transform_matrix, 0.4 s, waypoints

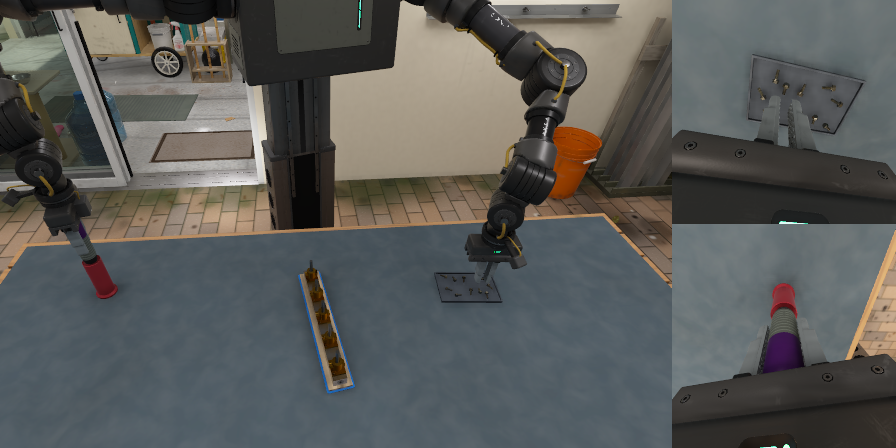R 179 -592 160, -1 0 -100, -100 2 1, 32. L 504 266 48, 0 0 -100, -37 -93 0, 12. Camera 1005 -326 777, -71 29 -64, 37 93 1
right matrix: -0.018 -1.000 -0.005 0.179 -1.000 0.018 0.004 -0.592 -0.004 0.005 -1.000 0.160; gripper: 0.032
left matrix: 0.927 -0.375 0.001 0.504 -0.375 -0.927 -0.002 0.266 0.001 0.002 -1.000 0.048; gripper: 0.012

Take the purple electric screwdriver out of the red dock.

right matrix: -0.019 -1.000 -0.002 0.179 -1.000 0.019 0.003 -0.592 -0.003 0.002 -1.000 0.196; gripper: 0.000
left gripper: 0.022
